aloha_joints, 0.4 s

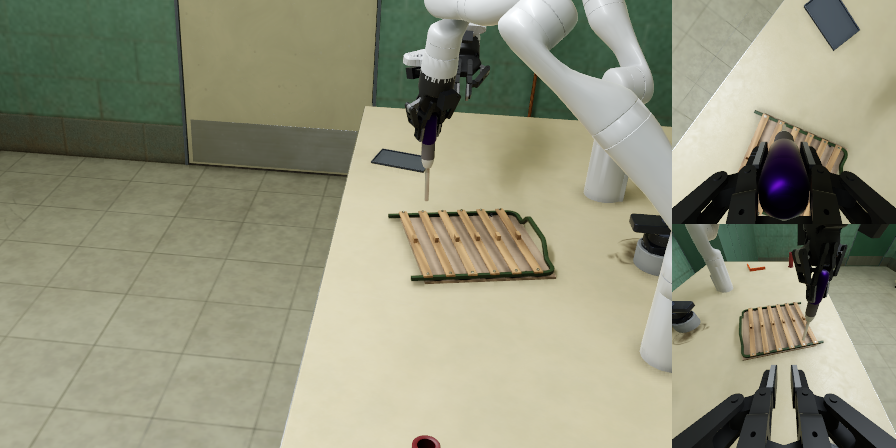R joints -65 43 -48 99 -22 73 121, 437 -338 249, 0 83 -56, 100 0 0, 15. L joints 20 50 -52 62 36 71 -11, 515 -118 230, 7 -21 -98, -79 -60 7, 36. Camera 543 1535 884, 9 -87 -48, -99 -12 3
[0.345, 0.868, -0.909, 1.078, 0.621, 1.246, -0.199, 0.43, -1.127, 0.756, -0.832, 1.725, -0.387, 1.276, 2.108, 0.18]

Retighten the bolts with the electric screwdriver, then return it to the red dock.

[0.391, 0.859, -0.864, 1.129, 0.671, 1.201, -0.254, 0.00, -1.128, 0.755, -0.832, 1.725, -0.388, 1.276, 2.108, 0.18]
